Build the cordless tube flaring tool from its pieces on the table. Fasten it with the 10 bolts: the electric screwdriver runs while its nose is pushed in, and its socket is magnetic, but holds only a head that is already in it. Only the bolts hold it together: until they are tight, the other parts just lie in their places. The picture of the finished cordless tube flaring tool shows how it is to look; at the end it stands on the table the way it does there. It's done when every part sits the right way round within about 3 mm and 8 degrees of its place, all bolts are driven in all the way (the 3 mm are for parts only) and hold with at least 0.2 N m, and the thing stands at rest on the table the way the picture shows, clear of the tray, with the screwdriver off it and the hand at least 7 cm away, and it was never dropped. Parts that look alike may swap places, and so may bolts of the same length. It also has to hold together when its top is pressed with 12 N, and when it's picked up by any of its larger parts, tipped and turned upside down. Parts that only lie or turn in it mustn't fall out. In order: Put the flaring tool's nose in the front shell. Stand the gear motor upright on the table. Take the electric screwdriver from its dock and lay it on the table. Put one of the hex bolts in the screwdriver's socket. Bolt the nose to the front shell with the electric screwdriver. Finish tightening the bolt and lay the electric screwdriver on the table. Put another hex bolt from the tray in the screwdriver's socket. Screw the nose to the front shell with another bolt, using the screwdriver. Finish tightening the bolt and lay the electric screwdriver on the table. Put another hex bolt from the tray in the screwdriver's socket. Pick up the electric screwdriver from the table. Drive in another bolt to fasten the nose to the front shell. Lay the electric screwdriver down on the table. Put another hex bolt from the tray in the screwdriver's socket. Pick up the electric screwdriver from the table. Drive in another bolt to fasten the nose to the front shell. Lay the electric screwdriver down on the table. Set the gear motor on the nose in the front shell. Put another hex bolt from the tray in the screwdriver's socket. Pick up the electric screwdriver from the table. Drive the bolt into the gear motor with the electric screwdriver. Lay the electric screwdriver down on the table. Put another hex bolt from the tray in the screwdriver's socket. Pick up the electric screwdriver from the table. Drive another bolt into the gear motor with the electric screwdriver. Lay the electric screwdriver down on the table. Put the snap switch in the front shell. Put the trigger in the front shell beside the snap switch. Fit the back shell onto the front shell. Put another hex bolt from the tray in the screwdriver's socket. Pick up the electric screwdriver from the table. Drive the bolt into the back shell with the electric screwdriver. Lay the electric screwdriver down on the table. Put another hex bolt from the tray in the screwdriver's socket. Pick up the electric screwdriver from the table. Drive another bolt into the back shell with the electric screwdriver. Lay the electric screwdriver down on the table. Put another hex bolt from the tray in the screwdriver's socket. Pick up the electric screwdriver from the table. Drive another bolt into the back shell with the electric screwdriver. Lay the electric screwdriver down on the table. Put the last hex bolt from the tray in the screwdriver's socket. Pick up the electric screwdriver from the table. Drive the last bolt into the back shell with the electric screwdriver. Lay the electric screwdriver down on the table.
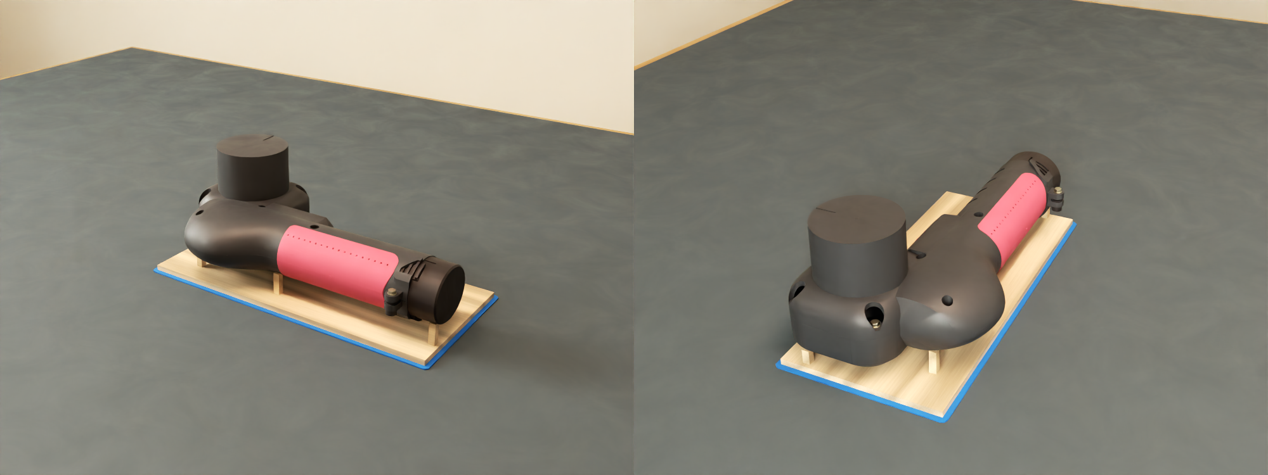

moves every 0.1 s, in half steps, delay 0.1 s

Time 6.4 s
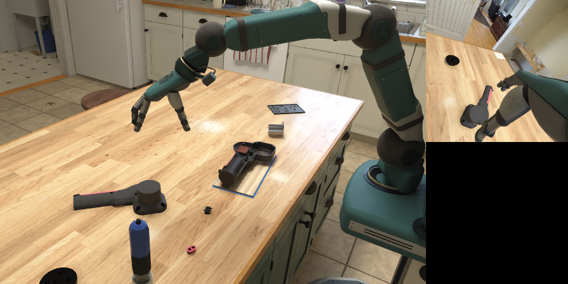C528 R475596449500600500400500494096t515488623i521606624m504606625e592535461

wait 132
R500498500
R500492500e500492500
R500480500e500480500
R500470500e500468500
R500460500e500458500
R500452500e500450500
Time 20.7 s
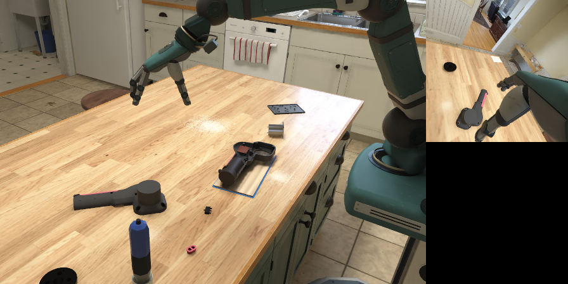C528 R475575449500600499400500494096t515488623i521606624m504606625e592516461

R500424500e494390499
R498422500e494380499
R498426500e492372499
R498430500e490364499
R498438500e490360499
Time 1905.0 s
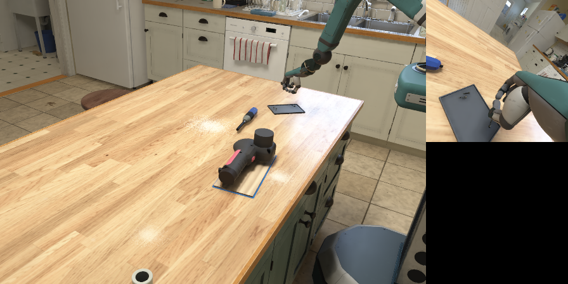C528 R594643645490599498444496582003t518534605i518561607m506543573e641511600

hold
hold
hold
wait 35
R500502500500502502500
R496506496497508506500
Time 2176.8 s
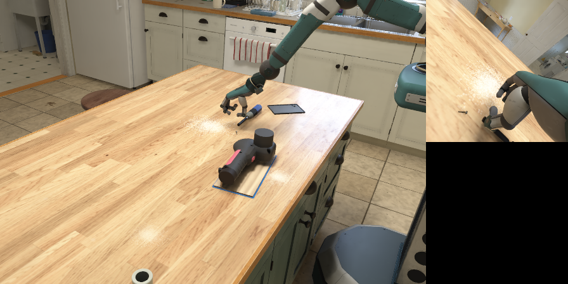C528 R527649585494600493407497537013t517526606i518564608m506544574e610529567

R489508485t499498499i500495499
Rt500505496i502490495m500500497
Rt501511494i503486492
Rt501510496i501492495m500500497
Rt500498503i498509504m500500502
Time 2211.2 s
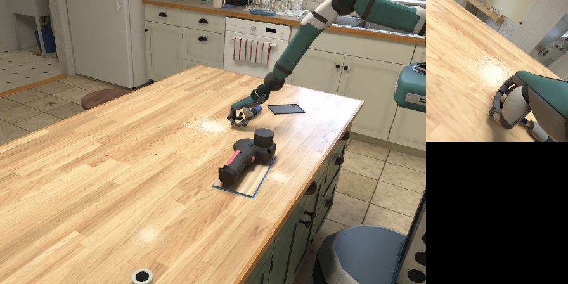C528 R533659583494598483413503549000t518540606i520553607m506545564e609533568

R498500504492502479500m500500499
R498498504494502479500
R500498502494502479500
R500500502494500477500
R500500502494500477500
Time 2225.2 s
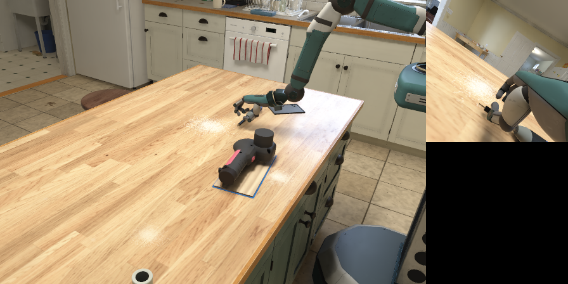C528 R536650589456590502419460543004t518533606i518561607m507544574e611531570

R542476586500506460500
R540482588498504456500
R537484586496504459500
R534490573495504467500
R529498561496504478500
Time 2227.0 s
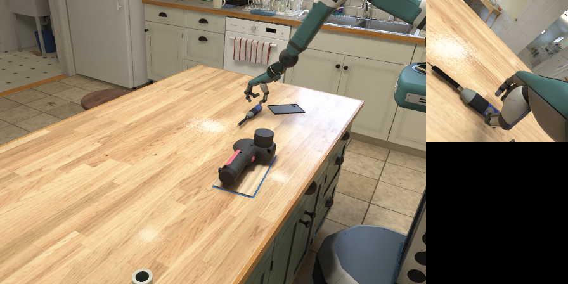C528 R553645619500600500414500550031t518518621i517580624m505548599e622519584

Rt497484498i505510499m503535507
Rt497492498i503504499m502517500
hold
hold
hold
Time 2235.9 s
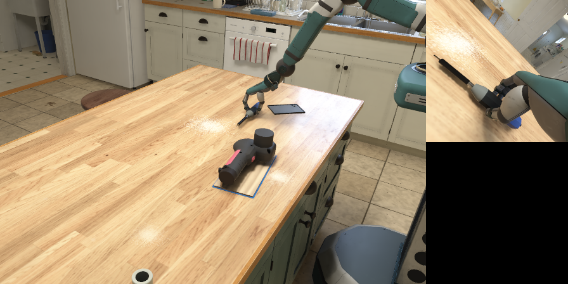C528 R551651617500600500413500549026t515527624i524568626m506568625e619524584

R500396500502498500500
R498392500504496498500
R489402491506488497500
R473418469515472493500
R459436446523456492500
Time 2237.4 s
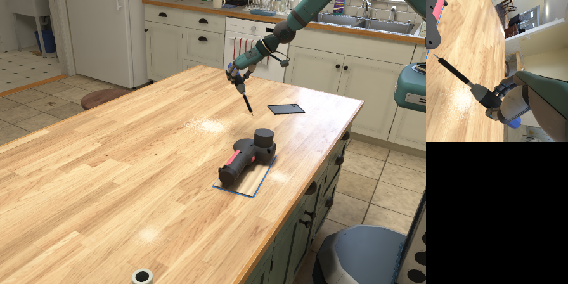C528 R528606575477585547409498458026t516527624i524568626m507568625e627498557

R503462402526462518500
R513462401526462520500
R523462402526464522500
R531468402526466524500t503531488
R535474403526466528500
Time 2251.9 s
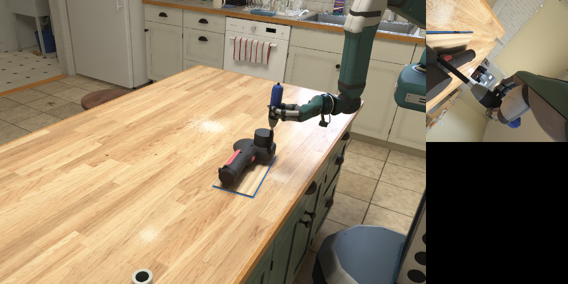C528 R555609514406502534466499406026t515527624i524568626m506568625e617515524

hold
Ri498483495
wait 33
Rt503530489
hold
hold
hold
hold
hold
hold
hold
hold
hold
hold
Rt502530489
hold
hold
hold
hold
hold
hold
hold
hold
hold
hold
hold
hold
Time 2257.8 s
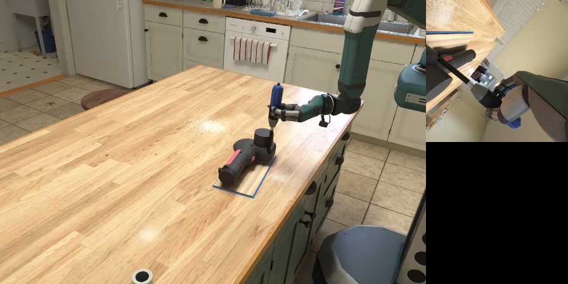C528 R556609514406502534466499406026t515527624i524568626m506568625e617515524

R500502500t503532487i498482494m499484494
R502512500t503533487
R502516500
R502514500
R502510500500500500500
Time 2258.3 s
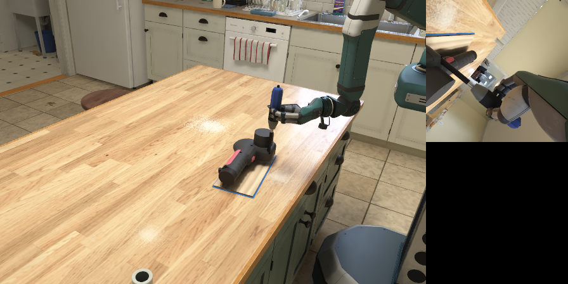C528 R556611514406501534466498406026t515527624i524568625m506568625e616517524

R502510502m500484493
hold
hold
R500506500
hold
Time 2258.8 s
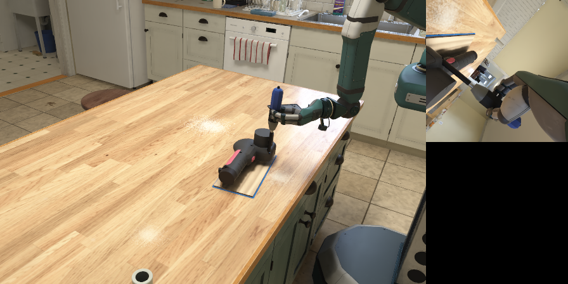C528 R556611514406501534466498406026t514527624i524568625m507568625e615519523

Ri498482494
hold
Rt505533486m499484494
hold
R502508500
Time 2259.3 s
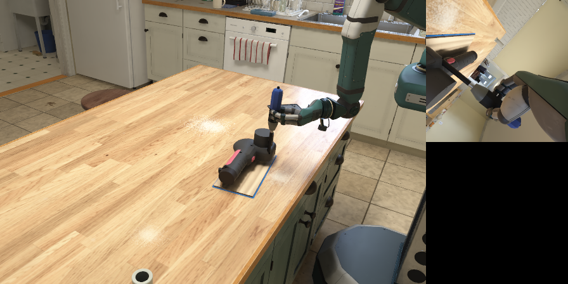C528 R556612514406501534466498406026t514527624i524568625m507568625e615519523

hold
R500508500
R500508502
hold
hold
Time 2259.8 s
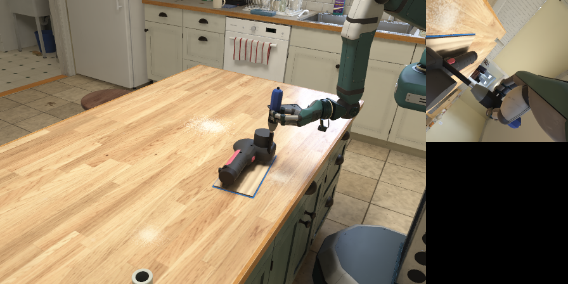C528 R556612514406501534466498406026t514527624i524568625m507568625e615520523

hold
R500508500
R500508502
hold
hold
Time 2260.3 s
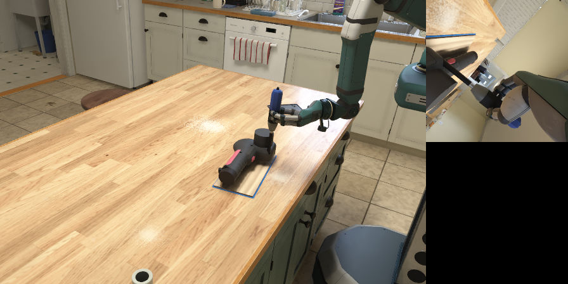C528 R555612514406501534466498406026t514527624i524568625m507568625e614520523

hold
hold
Rt506533486
hold
hold
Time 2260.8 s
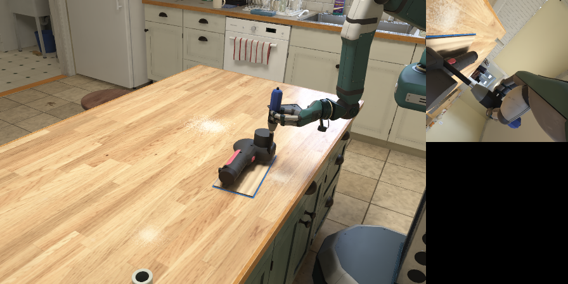C528 R555612514406501534466498406026t515527624i524568625m507568625e614520523

hold
hold
hold
hold
hold
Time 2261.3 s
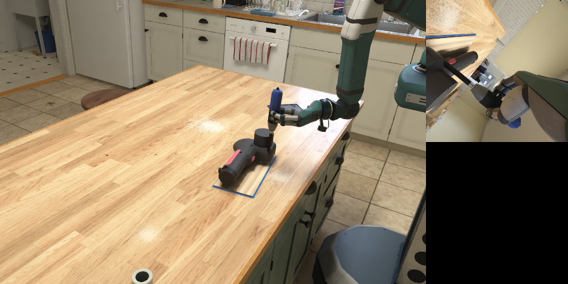C528 R555612514406501534466498406026t515527624i524568625m507568625e614520523

hold
hold
hold
hold
R502508502
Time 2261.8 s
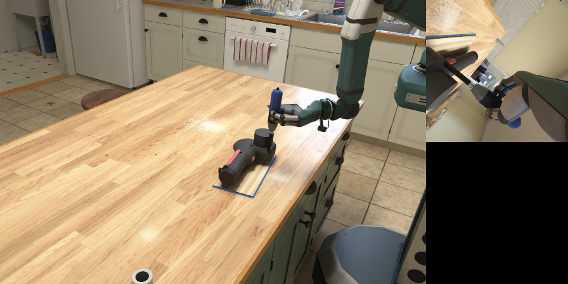C528 R555612514406501534466498406026t515527624i524568625m507568625e614520523

R502510502
R502512502
hold
hold
hold
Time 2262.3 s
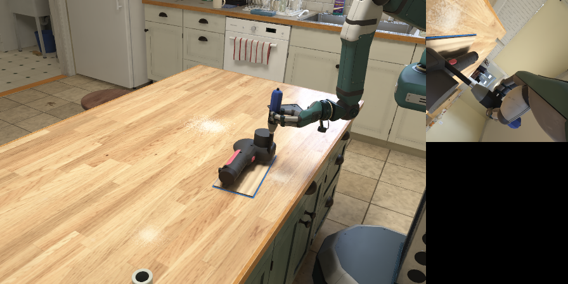C528 R556613514406501535465498406026t515527624i524568625m506568625e614521523

hold
Rt507533486
hold
hold
Rt506535486m499486495
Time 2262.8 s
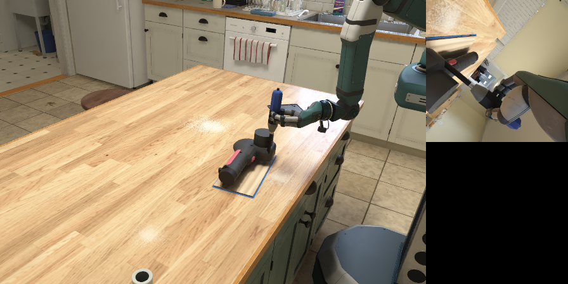C528 R556613514406501534466498406026t515525624i524566625m506567624e614521523

hold
Rm499485494
hold
hold
hold
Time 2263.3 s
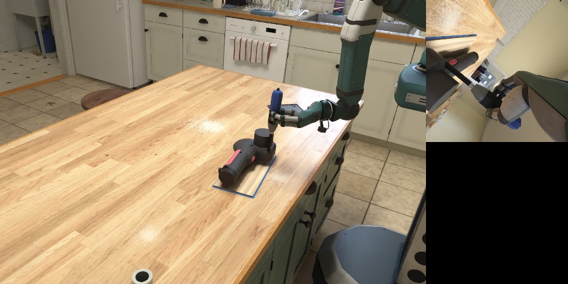C528 R556613514406501535465498406026t515526624i524567625m506567625e614521523

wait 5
R502502500
R502494500
R502492500
R502494500t506535486
R502496500
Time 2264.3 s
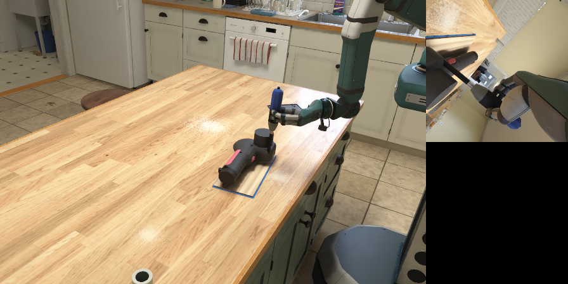C528 R556612514406501534466499406026t516526624i524567625m506567625e615519523

R500496500
hold
hold
hold
hold
Rt504535486
hold
hold
hold
hold
hold
hold
hold
hold
Rt503535486
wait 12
Rt503535486
hold
hold
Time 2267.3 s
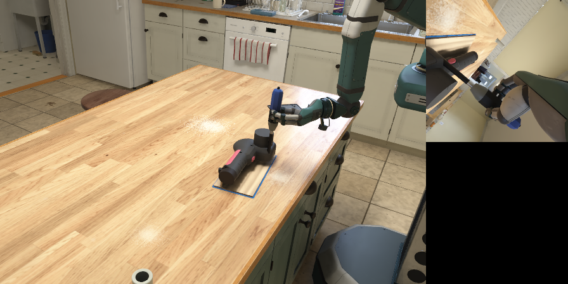C528 R556612514406502534466499406026t516526624i524567625m506567625e615518523

hold
hold
hold
Rt502535486
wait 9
Rm500486495
hold
hold
Rm499485494
R502492500
R502474500
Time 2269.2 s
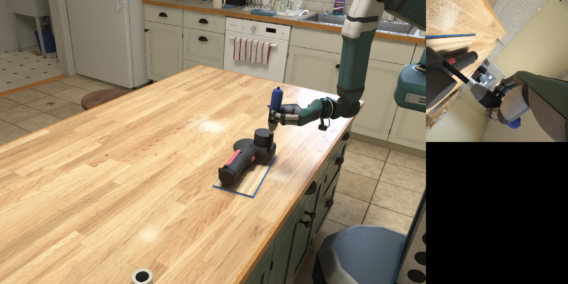C528 R556611514406502534466499406026t516527624i524567625m507568625e615518523

R500450500
R498424504498500498500
R489414509497502492500
R463426527492508479500
R438450547485516467500
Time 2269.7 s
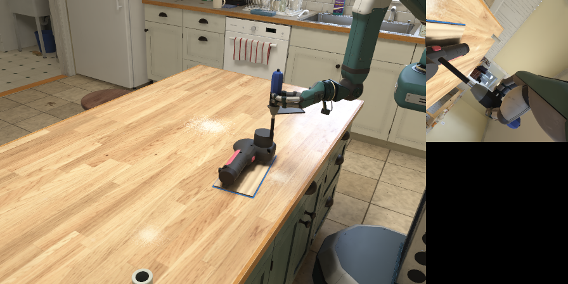C528 R554596515407506536464498407026t516527624i524567625m507568625e623504526

R424478563480522458500
R423498571478524456500
R431508578476528458500
R436512583474530459500
R444520587471532463500
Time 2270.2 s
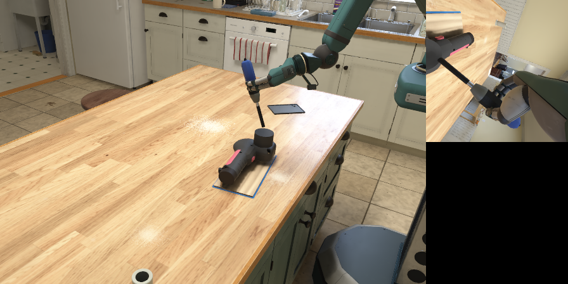C528 R535596535428549549443498418026t516527624i524567625m507568625e633492539

R452526590471534465500
R463532595471536469500
R473532598470538471500
R485530599470540475500
R491528600470542479500
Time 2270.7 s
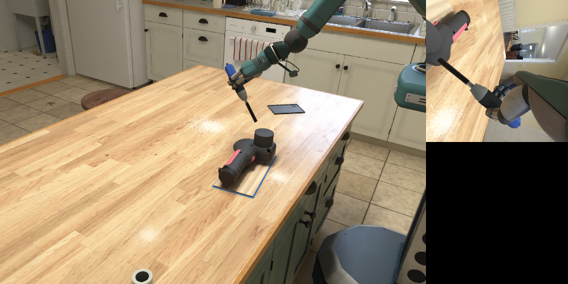C528 R527605560462578550419498442026t515527624i524567625m507568625e627497549

R501530599469544483500
R511532599469544485500
R522534596469546487500
R526536593469548491500
R530538589470548493500t504534486
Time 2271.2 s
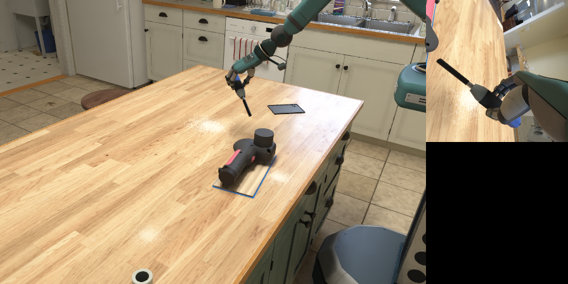C528 R531615584491593534402498480026t515527624i524567625m507568625e624502561

R534540587472548496500
R537536582472550499500
R542536574472550501500
R546540564472550503500
R545548554475546506500
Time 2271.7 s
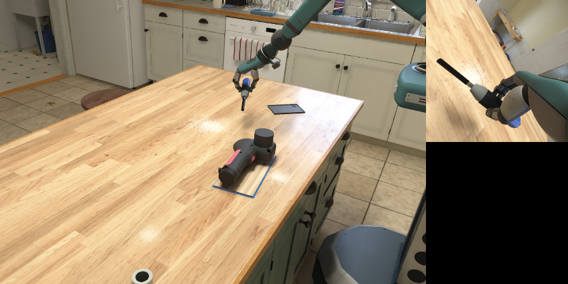C528 R541626602502599510403499525026t515527624i524567625m507568625e623507572

R533570537481534506500
R520592520490520503500
R509606511
R503598508
R504570504
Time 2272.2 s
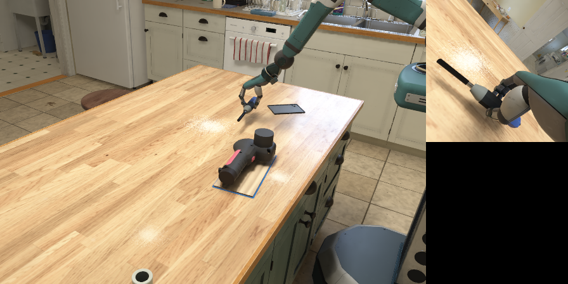C528 R546649607501600501409500541026t515527624i524567625m507568625e617523578

R502540500t505534486
R500520500
R498510502
hold
hold
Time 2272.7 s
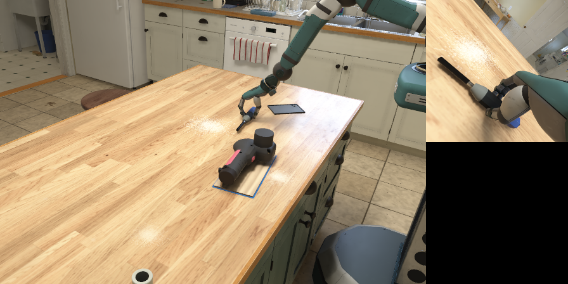C528 R546656608500600501409500541026t516527624i524567625m507568625e615528579

hold
hold
hold
R502500500t504530489i498485496m499487495
Rt501513497i499494499m499494499
Rt500499500i500501500m500501500
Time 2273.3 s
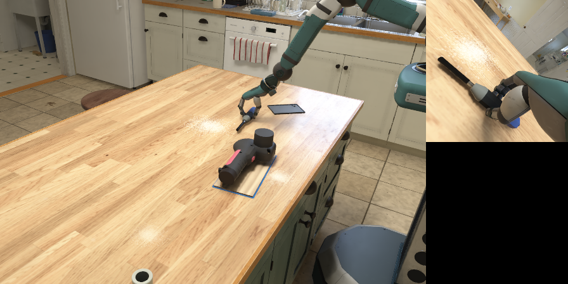C528 R546656608500600501409500541026t516527624i524568626m507568626e615528579

Rt500497500i500502500m500503500
Rt500496500i500504500m500504500
Rt500486499i500514499m500514499
R500500500t500484500i500516500
Rt500489500i500510500
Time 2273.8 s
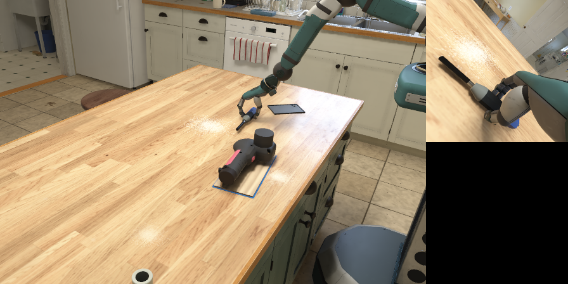C528 R546656607500600501409500541045t515517624i524577625m507578626e615528579

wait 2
Rm499500500
Rt500501500
R500498500
R502478500
R502454502
R502446500
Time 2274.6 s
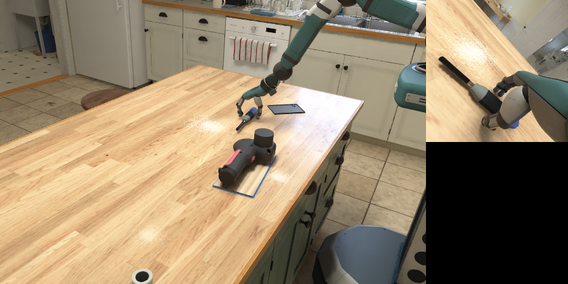C528 R546655607500600501409500541058t515510624i524584626m506584625e616527579

R502456498
R500474498
hold
hold
hold
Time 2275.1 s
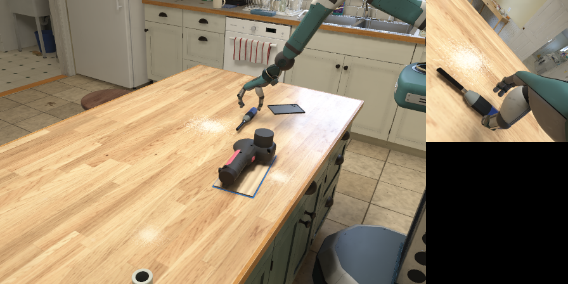C528 R547645607500600501409500541058t515510624i524584626m506584625e618519578

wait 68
Rt500499500i499501500m500498500
Rt500493501i497508501m499485493
Rt500485501i495516500m499468477
Rt500481499i494518498m500465460
Rt500484498i494513497m501476459
Rt500491498m501491477
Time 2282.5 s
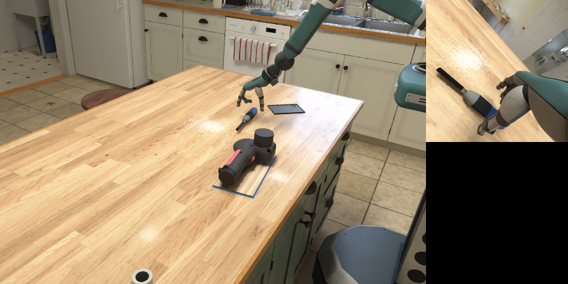C528 R547645607500600501409500541065t515494625i518601625m505548594e618519578

Rm501497492
Rm500500495
hold
hold
R506494505500502500500
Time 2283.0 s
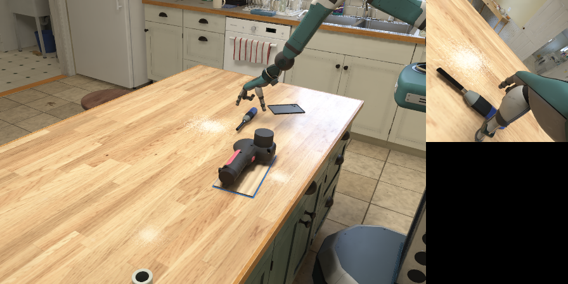C528 R547645607500600501409500541072t515488623i516605624m506544575e618519578

R517478516500504500500
R535470531500510502500t500509501i500485501
R560478550498516502500t500512501i500482497
R577494561498522502500t500513501i500484495
R587504564498524502500t500511497i500486483
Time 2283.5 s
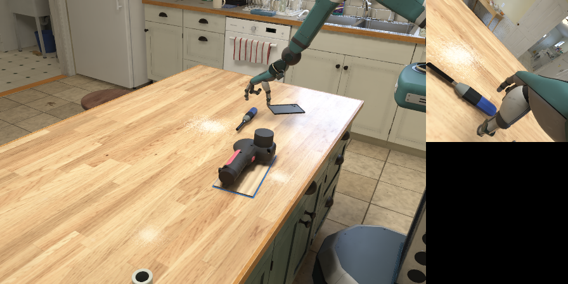C528 R558641616499600500414499551051t515499624i516587621m506544574e624513582

R589506564498524504500t500511490i501488486
R586506566498526504500t501513483i501490490
R582504570498526502500t500509485i501491497
R580504569498526502500t500511491i501488500
R580504567498526504500t500511497i501489500
